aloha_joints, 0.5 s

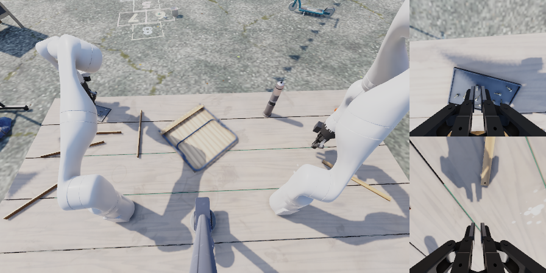R joints -23 25 22 130 -19 28 116, 297 -530 79, -1 0 -100, -83 56 1, 10. L joints -5 66 52 60 134 -76 -127, 618 597 50, -7 0 -100, -6 -100 0, 10. Camera -92 -3 811, 52 -2 -85, -4 -100 0
[-0.081, 1.150, 0.905, 1.052, 2.346, -1.319, -2.221, 0.12, -0.406, 0.435, 0.382, 2.271, -0.327, 0.491, 2.017, 0.12]

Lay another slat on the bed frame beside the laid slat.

[-0.081, 1.150, 0.905, 1.052, 2.346, -1.320, -2.221, 0.12, -0.481, 0.389, 0.416, 2.259, -0.292, 0.543, 2.061, 0.37]
